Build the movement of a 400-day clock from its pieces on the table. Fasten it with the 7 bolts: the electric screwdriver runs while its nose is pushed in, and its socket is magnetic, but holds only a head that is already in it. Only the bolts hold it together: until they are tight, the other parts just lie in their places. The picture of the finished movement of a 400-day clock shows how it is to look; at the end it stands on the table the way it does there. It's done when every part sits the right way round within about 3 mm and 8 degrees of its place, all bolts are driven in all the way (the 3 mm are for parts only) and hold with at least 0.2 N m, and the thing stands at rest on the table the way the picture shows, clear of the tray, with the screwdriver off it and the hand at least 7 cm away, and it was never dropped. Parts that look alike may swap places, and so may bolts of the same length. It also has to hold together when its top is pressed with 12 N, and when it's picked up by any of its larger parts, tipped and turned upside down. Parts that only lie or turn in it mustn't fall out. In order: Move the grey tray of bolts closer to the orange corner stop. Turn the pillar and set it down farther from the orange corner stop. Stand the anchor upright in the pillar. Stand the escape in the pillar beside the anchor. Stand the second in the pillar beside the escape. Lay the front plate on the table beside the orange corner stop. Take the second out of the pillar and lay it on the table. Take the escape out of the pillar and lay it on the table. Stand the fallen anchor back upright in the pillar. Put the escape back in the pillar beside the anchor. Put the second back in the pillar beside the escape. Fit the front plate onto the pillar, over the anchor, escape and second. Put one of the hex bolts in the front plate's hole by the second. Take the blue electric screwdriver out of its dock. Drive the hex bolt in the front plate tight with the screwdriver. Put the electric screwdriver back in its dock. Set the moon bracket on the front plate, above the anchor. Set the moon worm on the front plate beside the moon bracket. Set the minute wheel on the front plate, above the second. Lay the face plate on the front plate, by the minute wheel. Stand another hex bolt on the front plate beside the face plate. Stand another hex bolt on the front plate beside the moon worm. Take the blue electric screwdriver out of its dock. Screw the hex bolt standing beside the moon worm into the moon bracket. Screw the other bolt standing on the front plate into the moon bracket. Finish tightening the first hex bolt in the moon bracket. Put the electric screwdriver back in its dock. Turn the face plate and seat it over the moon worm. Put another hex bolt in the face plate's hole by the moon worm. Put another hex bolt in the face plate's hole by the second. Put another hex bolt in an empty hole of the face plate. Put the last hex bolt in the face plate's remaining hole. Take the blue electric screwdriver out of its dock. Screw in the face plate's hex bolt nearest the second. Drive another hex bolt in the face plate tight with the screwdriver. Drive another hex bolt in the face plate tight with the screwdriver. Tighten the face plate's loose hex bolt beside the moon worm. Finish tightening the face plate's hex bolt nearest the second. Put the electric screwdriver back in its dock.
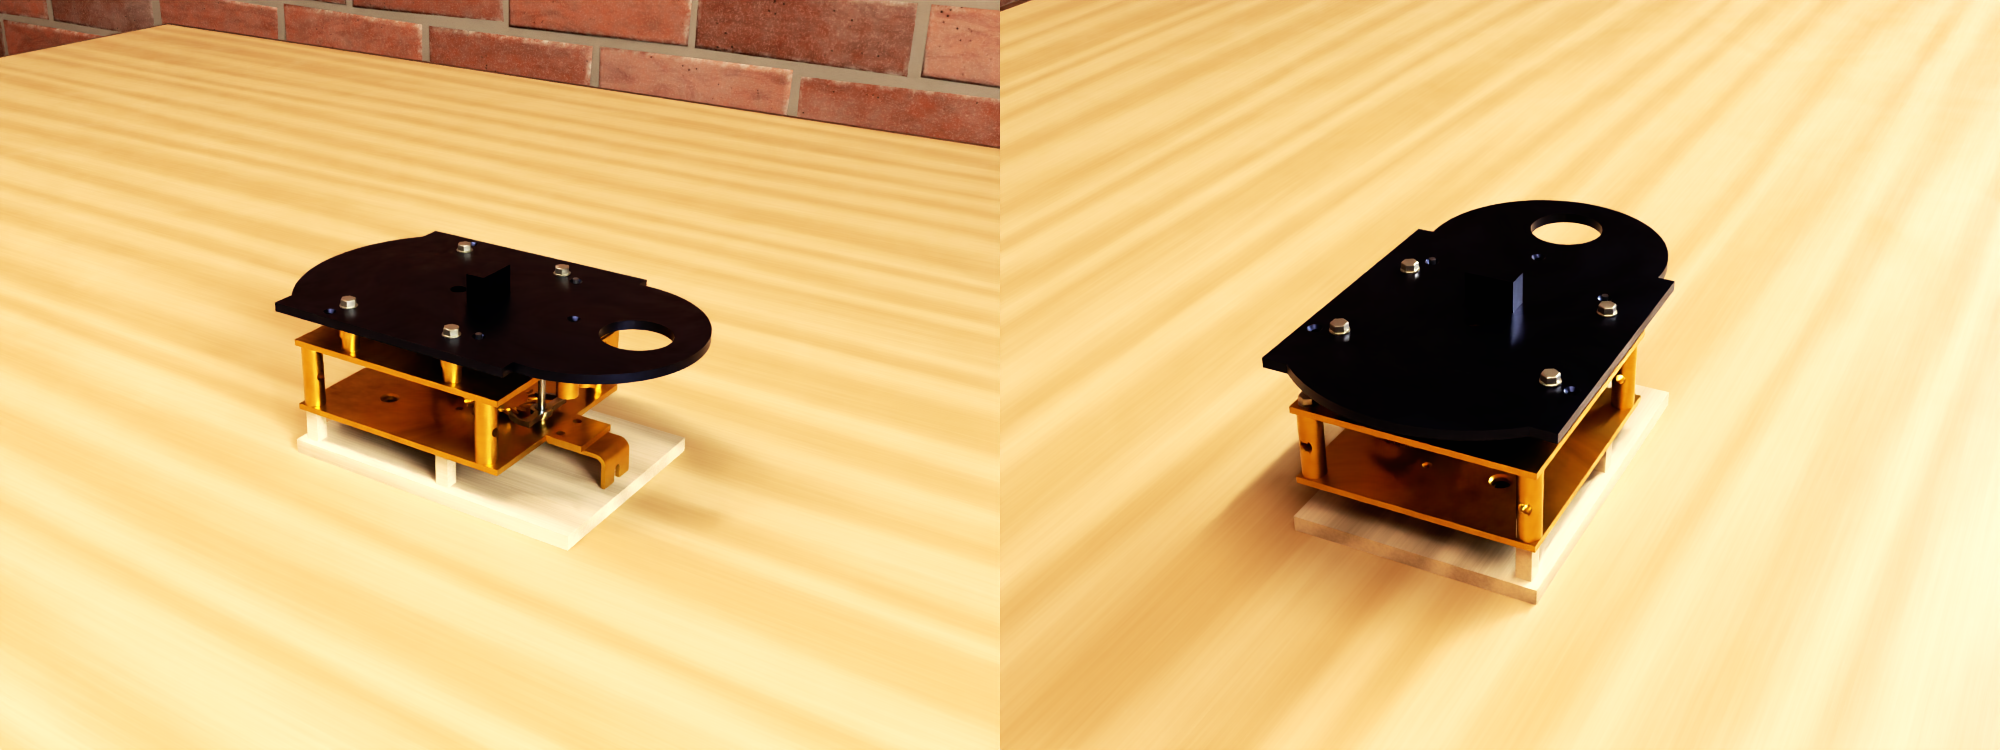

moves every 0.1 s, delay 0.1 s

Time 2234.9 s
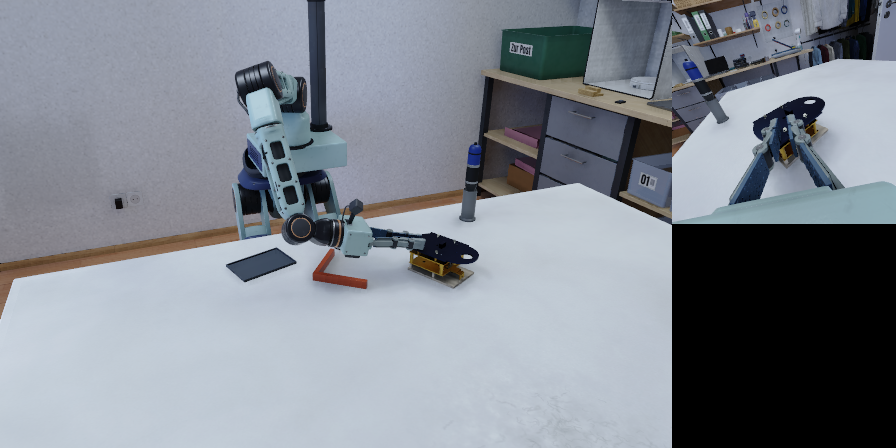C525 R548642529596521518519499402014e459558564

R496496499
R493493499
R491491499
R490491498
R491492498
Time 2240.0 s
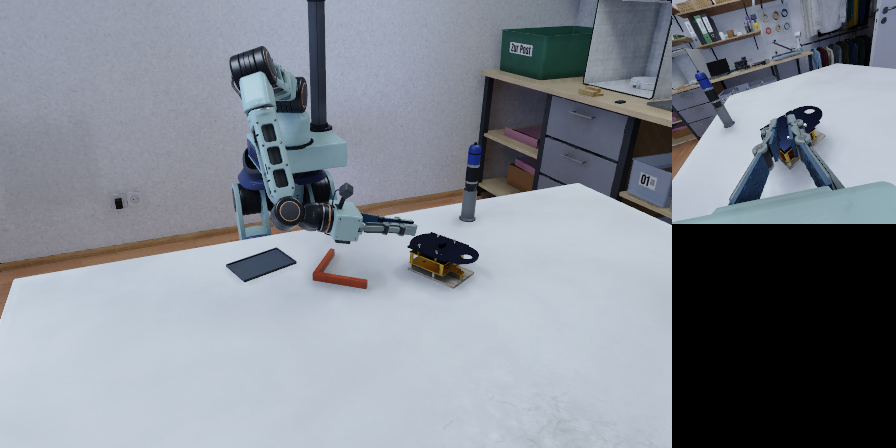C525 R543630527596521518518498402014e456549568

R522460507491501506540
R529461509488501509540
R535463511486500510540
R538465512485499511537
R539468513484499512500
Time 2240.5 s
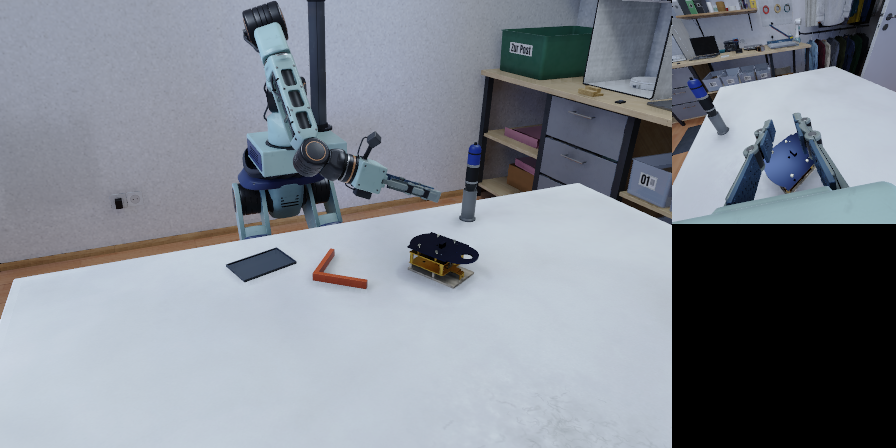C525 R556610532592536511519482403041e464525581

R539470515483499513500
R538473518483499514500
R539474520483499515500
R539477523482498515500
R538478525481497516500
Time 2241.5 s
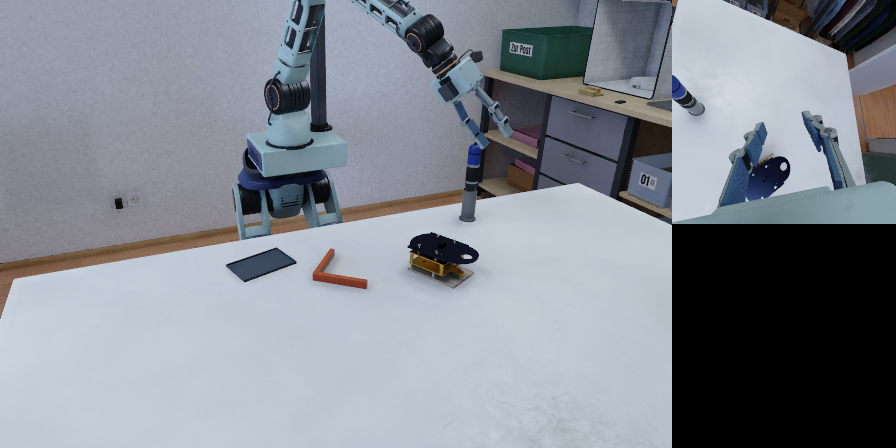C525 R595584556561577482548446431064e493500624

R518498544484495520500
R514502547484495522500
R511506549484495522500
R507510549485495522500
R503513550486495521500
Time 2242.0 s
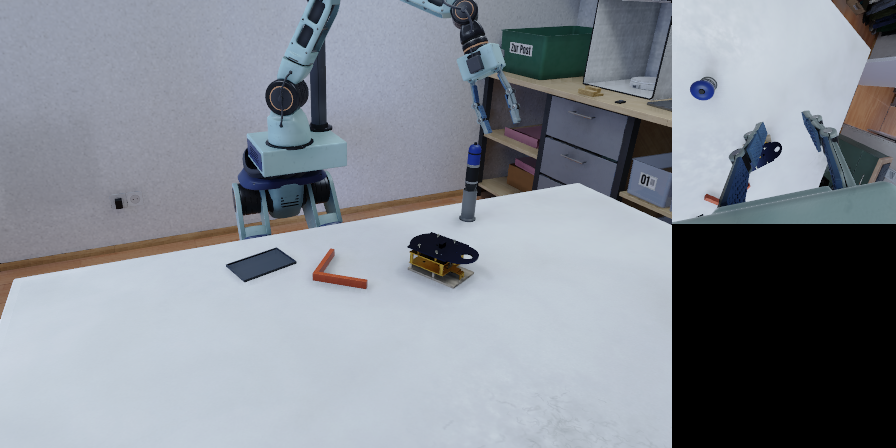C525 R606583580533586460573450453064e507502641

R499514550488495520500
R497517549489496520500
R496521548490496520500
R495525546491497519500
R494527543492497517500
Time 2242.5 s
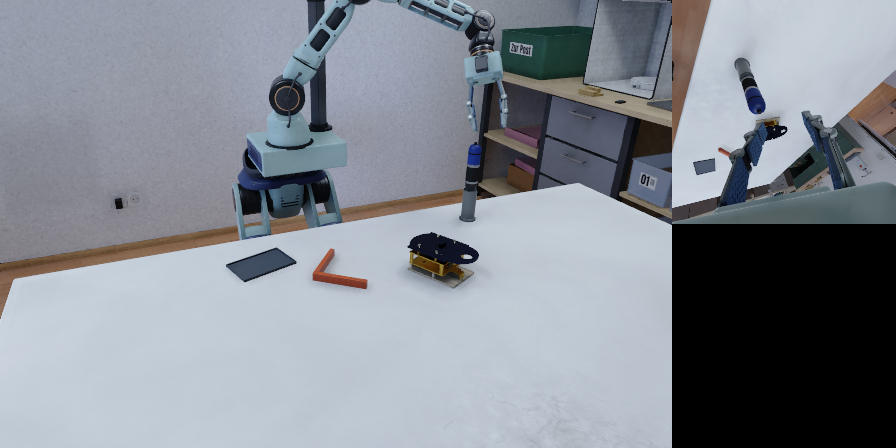C525 R607592610503580440593476472064e521510656

R495529533494497515500
R495531525495498512500
R496528513497499508500
R496523503499500505500
R497515496500500502500
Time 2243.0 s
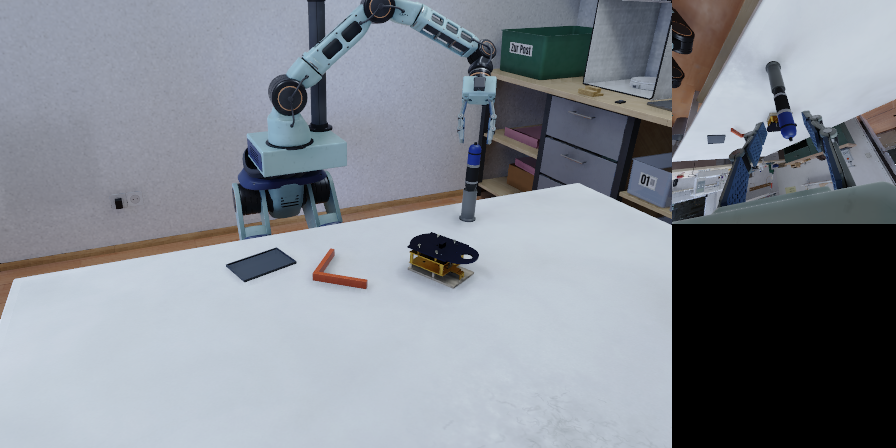C525 R604608627486571431597497478064e533523666

R499509495
R499504497
hold
hold
hold
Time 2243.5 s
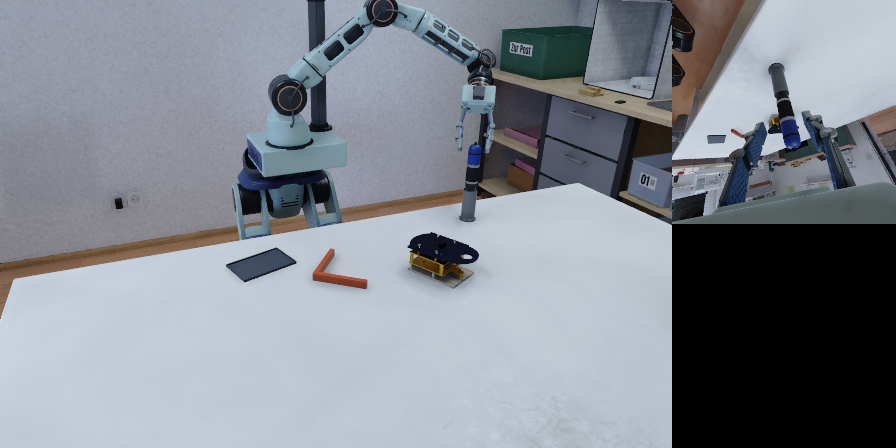C525 R603612625485571431597499478064e535525666

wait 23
R500501499
R500503496
R499506491
R498510486501500501500
R497515482
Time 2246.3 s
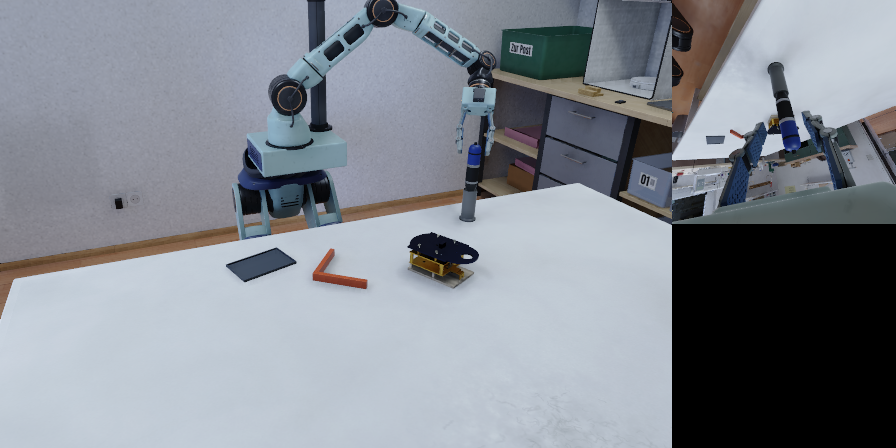C525 R603614623485571431597499478064e535525665

R497518479
R496519479
R496519481
R495519483
R496516485
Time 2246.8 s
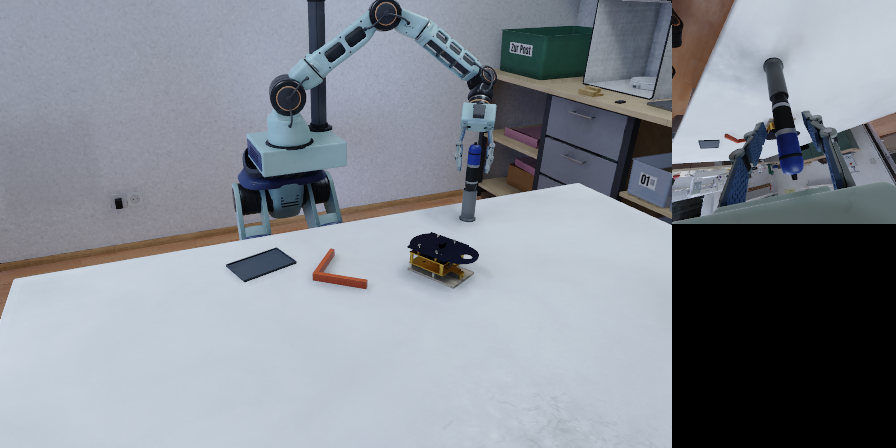C525 R601624612484571431597500478064e538527661

R497511489
R499507494
R500504497
hold
hold
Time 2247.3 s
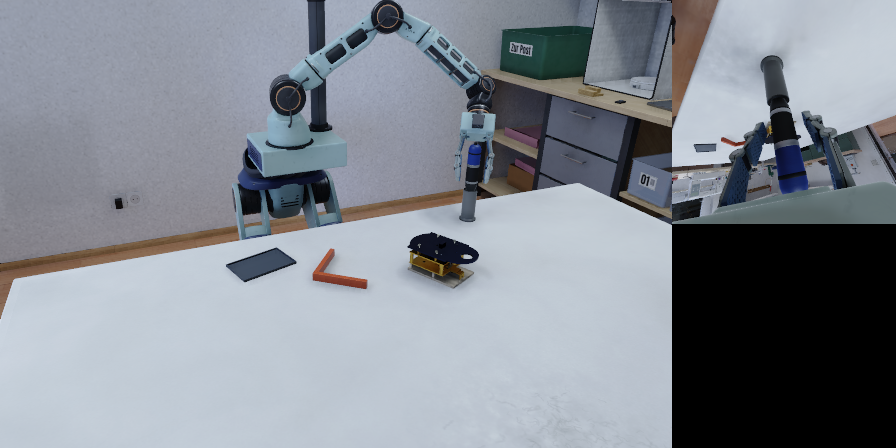C525 R600629608485571431597500478064e539529660

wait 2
R500500500500500500460
R500500500500500500460
R500500500500500500460
R500500500500500500473
R500500500
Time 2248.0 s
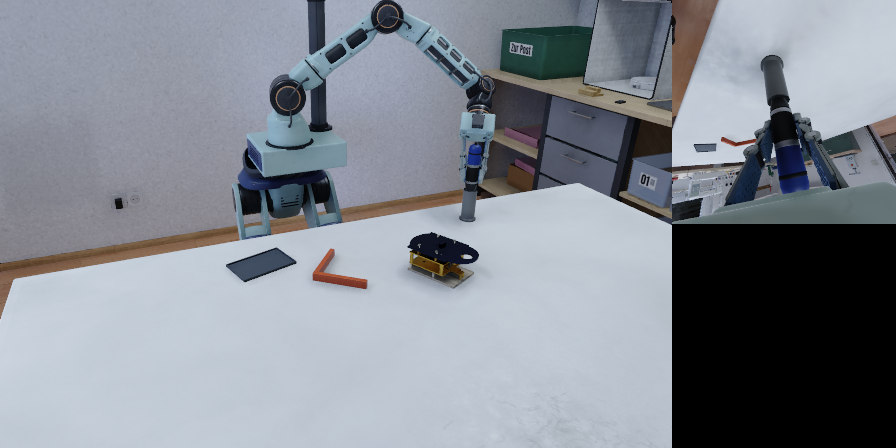C525 R600629608485571431597500478034e539529660

hold
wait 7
R500497500
R500493500
R500483500
R500474501
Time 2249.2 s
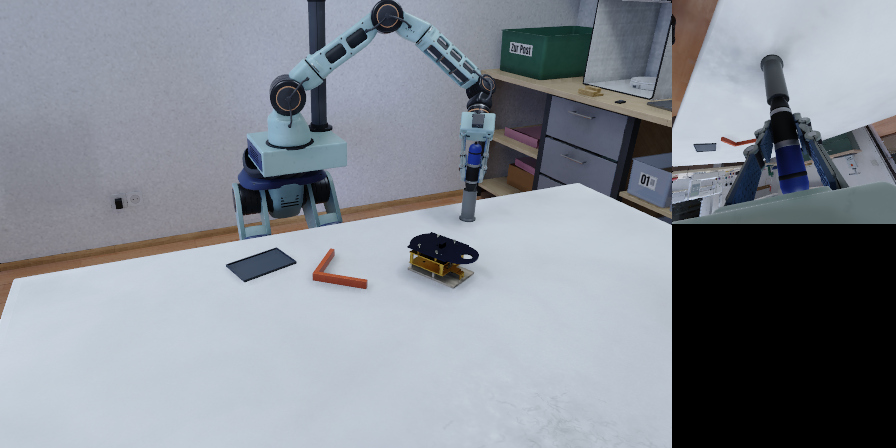C525 R600628608485571432597500478034e539529660

R500466501
R500462501
R500462500
R500466500
R500474500
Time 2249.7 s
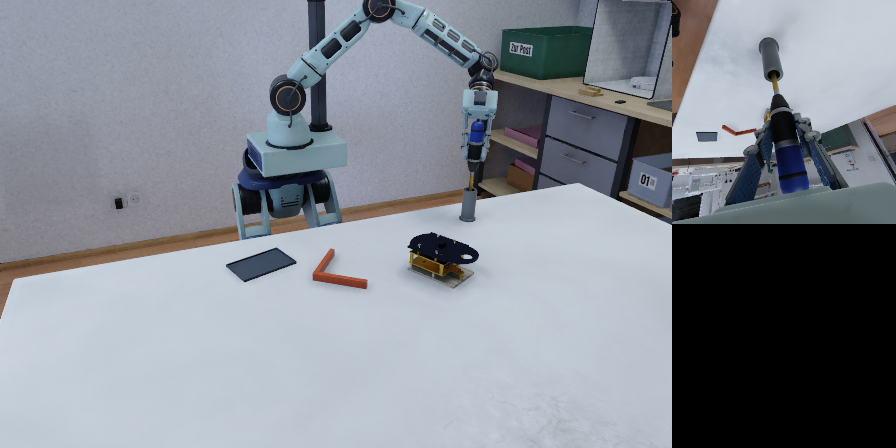C525 R600611608485572432598499478034e533521659

R500483500
R500490500
hold
hold
hold
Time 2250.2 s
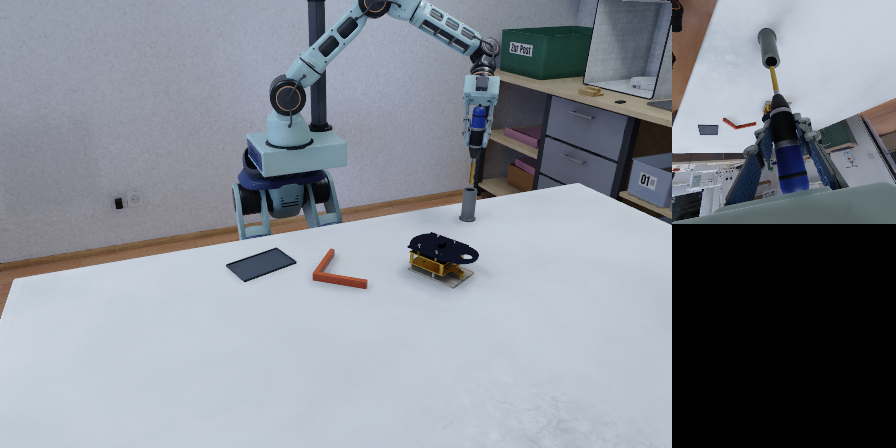C525 R600603608485571432597500478034e530518658

hold
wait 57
R498496497
R496493493500501500500
R491488485500502500500
R487483476500503500500
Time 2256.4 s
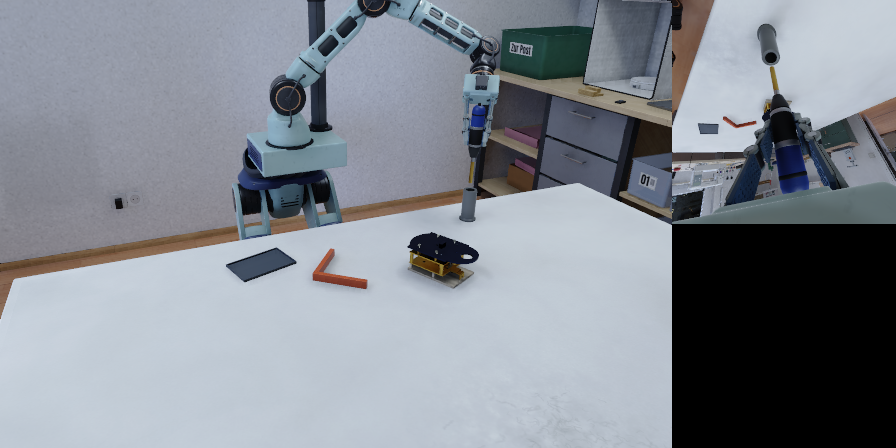C525 R599601606484571432597500477034e530518658

R481481466500504500500
R478480460500505500500
R476484457500506500500
R475487455500506500500
R473492453500506500500
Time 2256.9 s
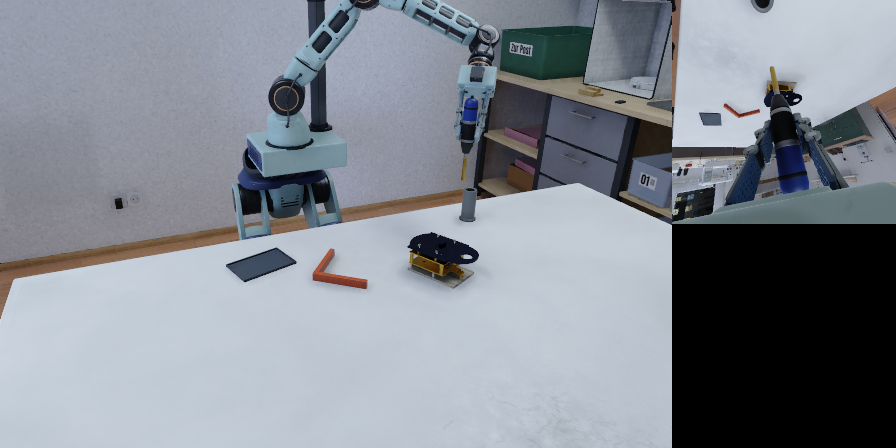C525 R588592585478572434595499468034e524512651

R475497455499505500500
R475502455499505500500
R475507455499506500500
R475512456499506500500
R478517460499505500500
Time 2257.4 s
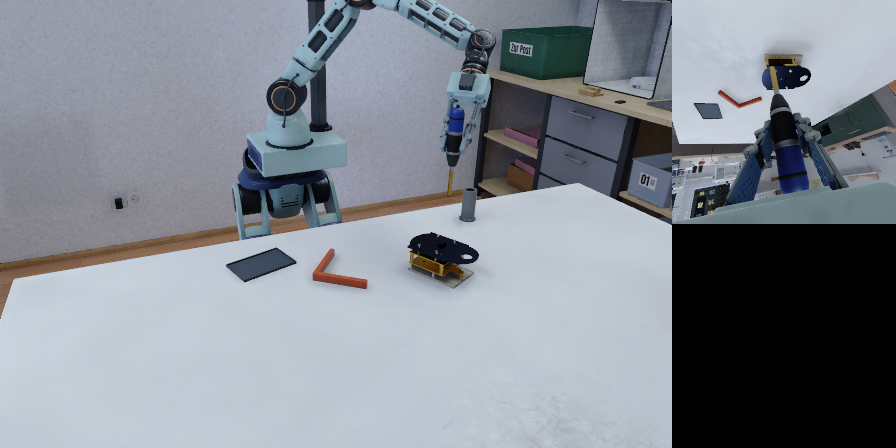C525 R576593562472571436591499459034e521511641

R483520468499503500500
R487522477499502500500
R492522487500502500500
R496520494
R500514499
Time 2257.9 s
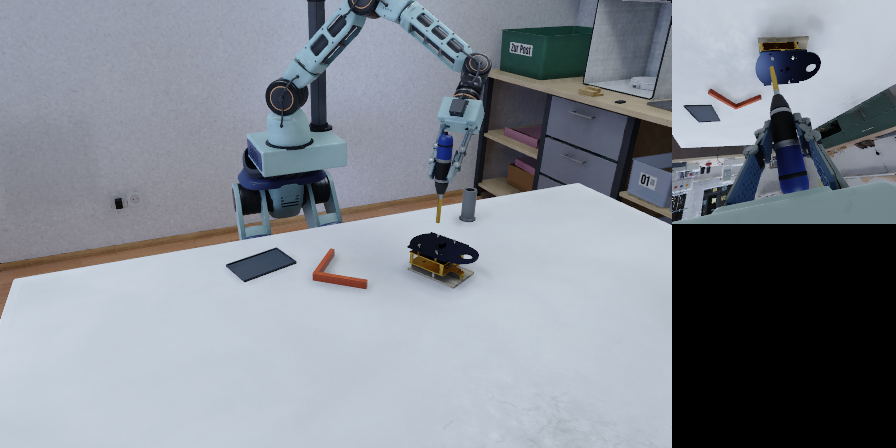C525 R567605546467571437588499453034e525516634

R500509500
R501504501
hold
hold
hold
R500499500
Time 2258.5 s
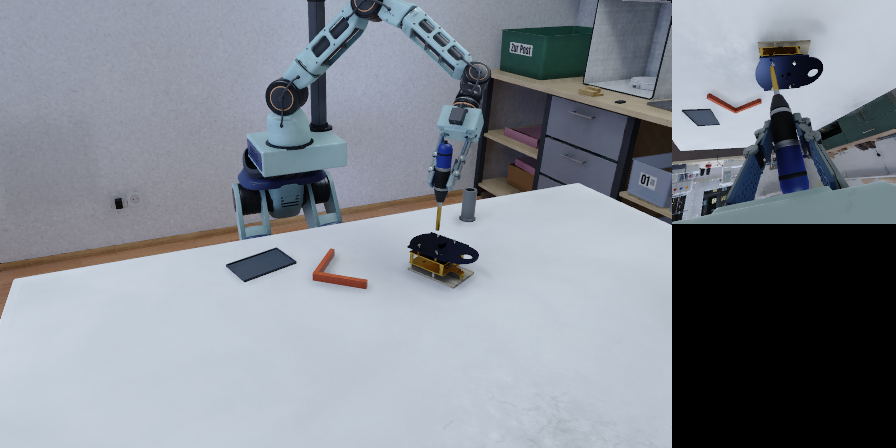C525 R567609546467571437588499453034e527518633

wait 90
R500499500
R500500499
R500501499
R501502498
R501502498
R501502499
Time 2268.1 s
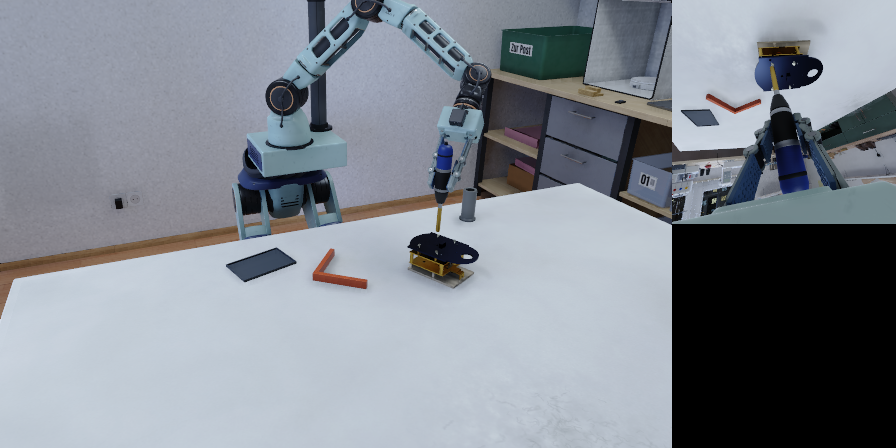C525 R567610545467571437588499453034e528518633

hold
hold
R500499500
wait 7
R500498500501500500500
hold
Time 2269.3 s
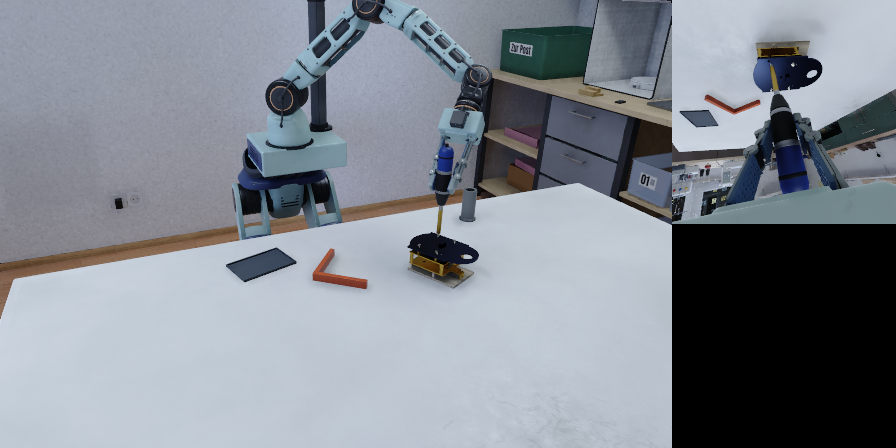C525 R567611544467571438588499453034e528519633

hold
hold
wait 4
R500502500
R500504500
hold
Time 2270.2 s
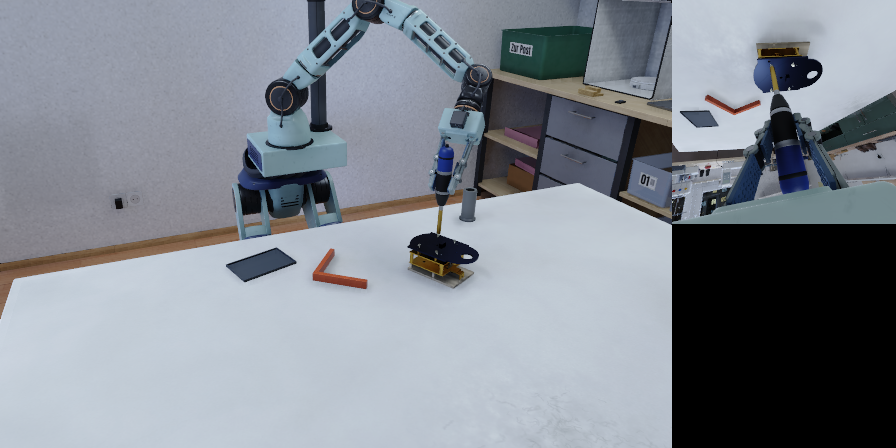C525 R567611544467571438588500453034e528519632

hold
hold
hold
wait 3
R499500501
R498501501
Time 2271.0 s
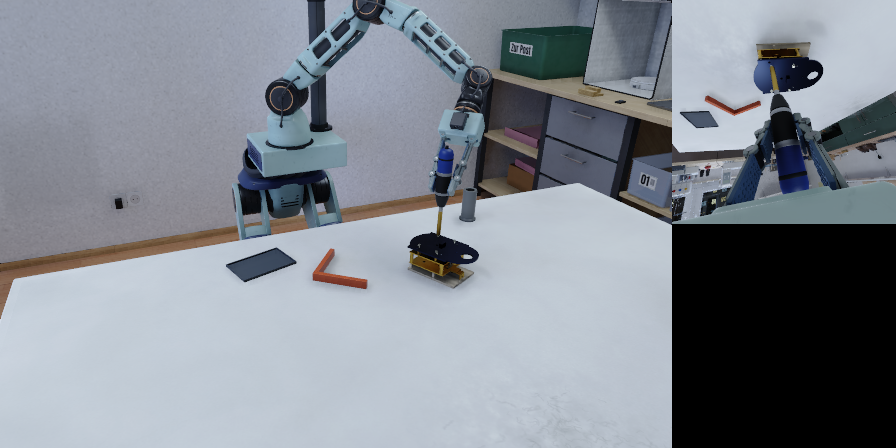C525 R567612544467571438588500453034e528519632

hold
R499501501
hold
hold
hold
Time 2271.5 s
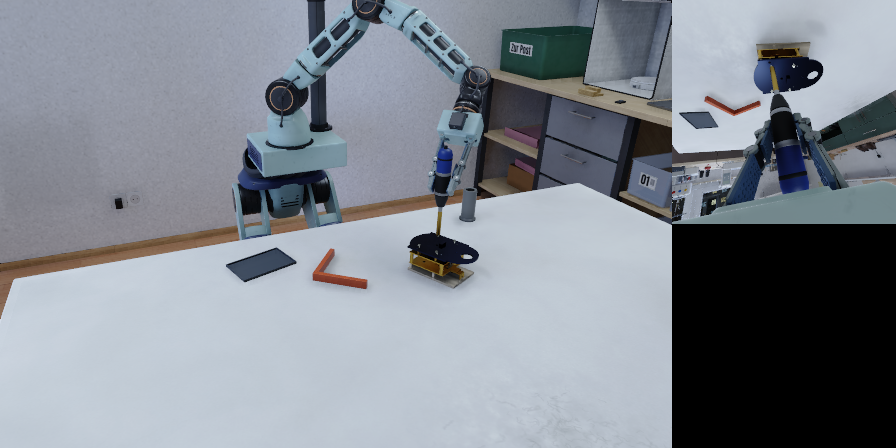C525 R567612545468571438588499453034e528519633

hold
hold
hold
hold
hold
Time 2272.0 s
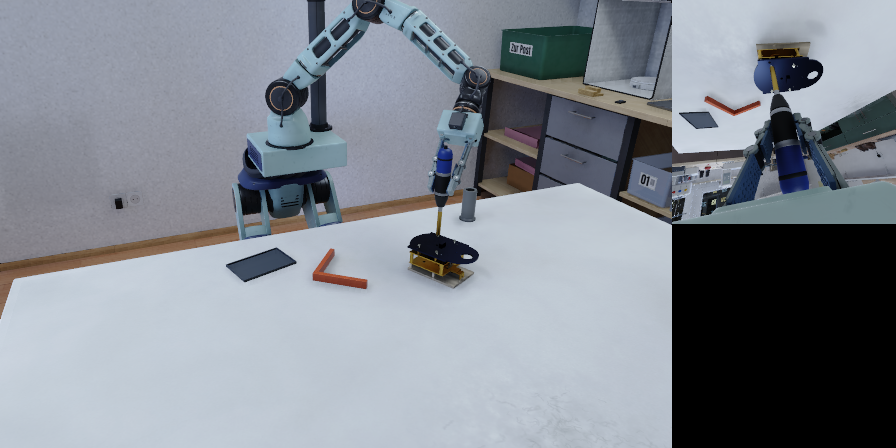C525 R567612545468571437588499453034e528519633

hold
hold
hold
R499499500
R498498500500500500500
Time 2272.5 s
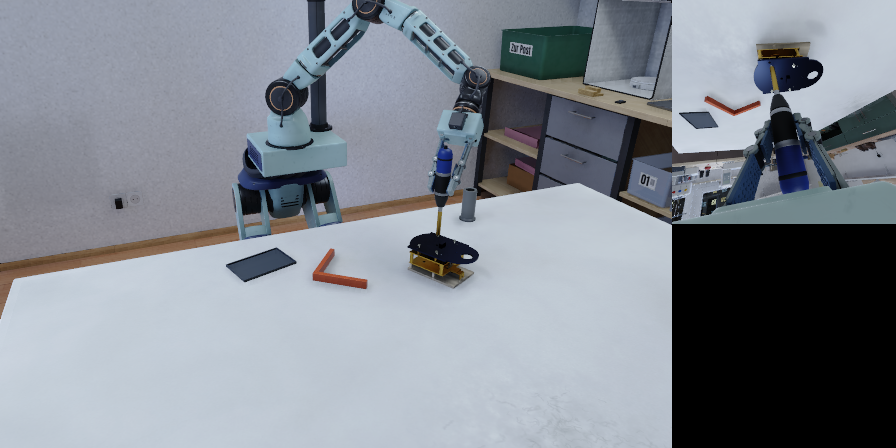C525 R567612545468571437588499453034e528519633

R498499500
hold
R499498499
R499499499
hold
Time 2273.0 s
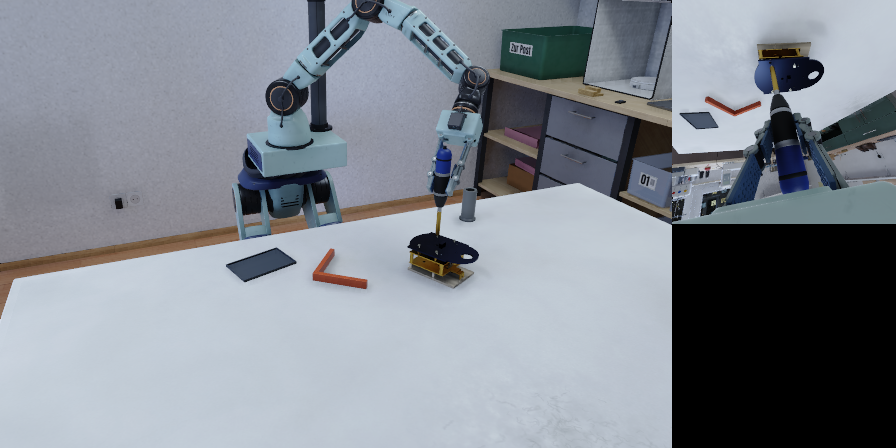C525 R567612545468571438588499453034e528518633

R500500500
R500501501
R501501502
hold
hold
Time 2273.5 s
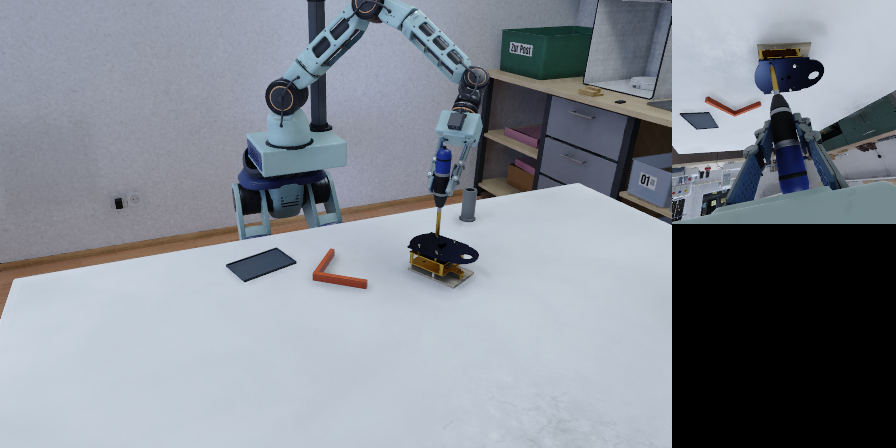C525 R567612545468571438588498453034e528518633

R500500501
hold
R501500502
hold
R500500501
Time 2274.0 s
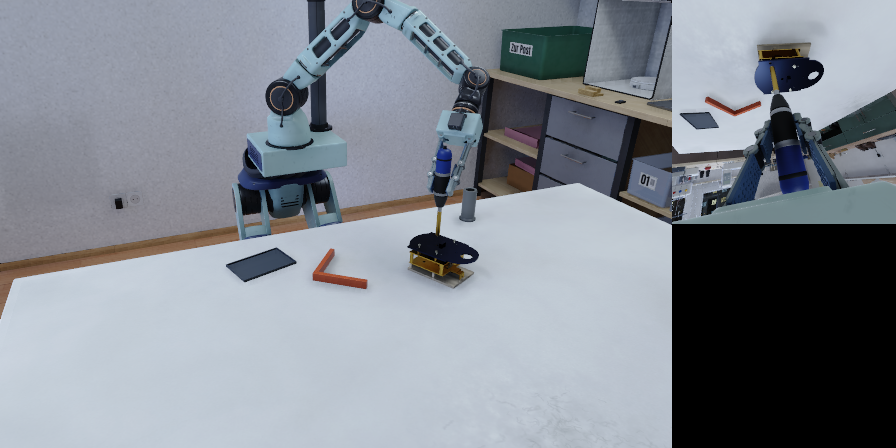C525 R567612545468571437588498453034e528519633

R500500500
R499500499
hold
hold
hold
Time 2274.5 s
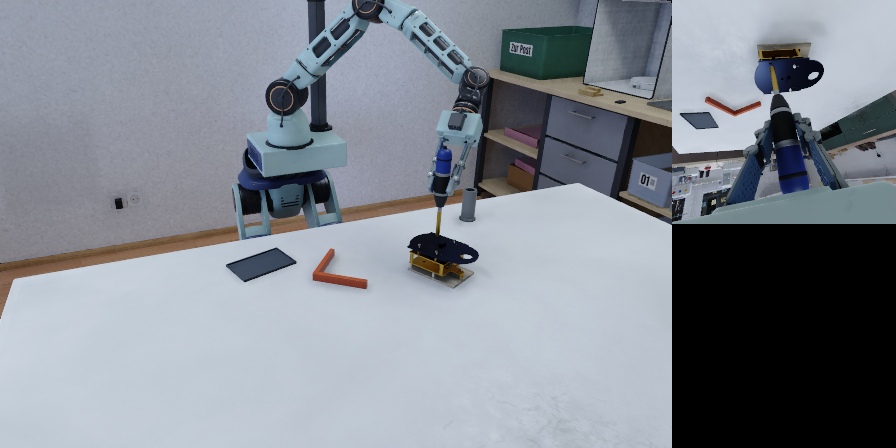C525 R567612545468571437588498453034e528519633

hold
hold
Re506504509
hold
R500500500
